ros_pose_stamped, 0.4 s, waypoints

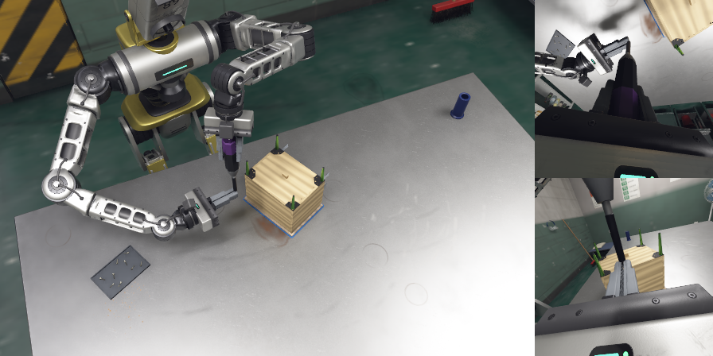R 463 -19 960, -1 100 -1, 100 1 0, 2. L 467 -15 1138, 25 -18 -95, 62 79 1, 34. Base. Camera 1176 -326 2148, -49 29 -82, 52 85 -1
right_pose: {position: {x: 0.4631, y: -0.0193, z: 0.9601}, orientation: {x: -0.502, y: -0.504, z: -0.495, w: 0.499}}
right_gripper: {position: 0.0024}
left_pose: {position: {x: 0.4673, y: -0.0146, z: 1.1382}, orientation: {x: 0.324, y: 0.933, z: -0.046, w: 0.148}}
left_gripper: {position: 0.0336}
base: {forward: 0.0000, left: 0.0000, turn_left: 0.000}

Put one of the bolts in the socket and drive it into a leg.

right_pose: {position: {x: 0.4628, y: -0.0192, z: 0.9599}, orientation: {x: -0.501, y: -0.503, z: -0.496, w: 0.501}}
right_gripper: {position: 0.0173}
left_pose: {position: {x: 0.4668, y: -0.0148, z: 1.1368}, orientation: {x: 0.324, y: 0.933, z: -0.047, w: 0.148}}
left_gripper: {position: 0.0236}
base: {forward: -0.0001, left: 0.0000, turn_left: 0.000}
